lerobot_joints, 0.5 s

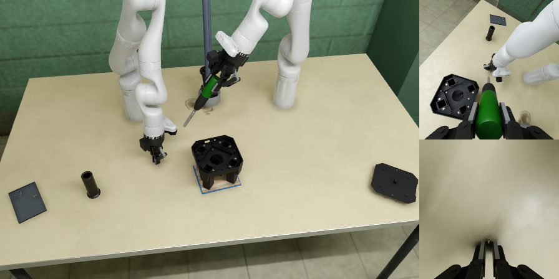R joints 33 33 17 136 154 -12 -50, 346 -248 26, 4 -6 -100, 84 54 0, 10. L joints 69 7 42 94 -34 69 44, 359 -23 384, -1 -51 -86, -88 -40 25, 31. Camera 1292 -143 1121, -68 7 -73, 12 99 -1
{"right_j1.pos": 32.9, "right_j2.pos": 33.0, "right_j3.pos": 17.2, "right_j4.pos": 135.9, "right_j5.pos": 154.1, "right_j6.pos": -12.4, "right_j7.pos": -50.0, "right_grip.pos": 11, "left_j1.pos": 69.4, "left_j2.pos": 7.2, "left_j3.pos": 42.2, "left_j4.pos": 94.4, "left_j5.pos": -34.4, "left_j6.pos": 68.6, "left_j7.pos": 43.6, "left_grip.pos": 36}

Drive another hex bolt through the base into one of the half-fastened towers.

{"right_j1.pos": 32.7, "right_j2.pos": 33.3, "right_j3.pos": 16.8, "right_j4.pos": 135.9, "right_j5.pos": 153.9, "right_j6.pos": -12.1, "right_j7.pos": -50.0, "right_grip.pos": 0, "left_j1.pos": 69.4, "left_j2.pos": 7.1, "left_j3.pos": 42.2, "left_j4.pos": 94.4, "left_j5.pos": -34.5, "left_j6.pos": 68.6, "left_j7.pos": 43.6, "left_grip.pos": 24}
